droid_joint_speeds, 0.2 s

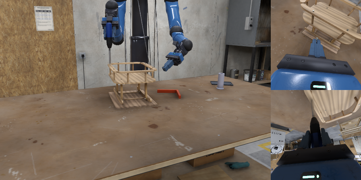R joints 16 28 108 0 -97 0, 648 -381 352, 60 -18 -78, 28 96 0, 36. L joints -11 38 45 54 -56 106, 716 -65 170, 35 -75 -56, -91 -42 0, 2. Torso joints 724. Base. Camera 1982 -561 406, -94 23 -26, 24 97 0

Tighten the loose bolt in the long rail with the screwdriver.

[0.00, -0.01, -0.01, 0.00, 0.02, 0.00, 1.00, 0.00, 0.00, 0.00, 0.00, 0.00, 0.00, 1.00, 0.000, 0.000, 0.000, 0.00]
